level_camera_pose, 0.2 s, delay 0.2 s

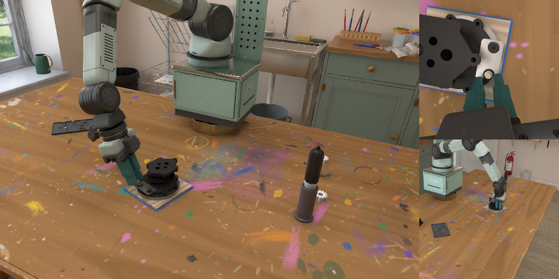R -181 499 714, 32 94 -10, -34 1 -94, 16. Camera 545, 2 47 88, 100 -3 0
R455625429532594490466501406016

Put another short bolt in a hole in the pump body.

R446618434531594489461502408022
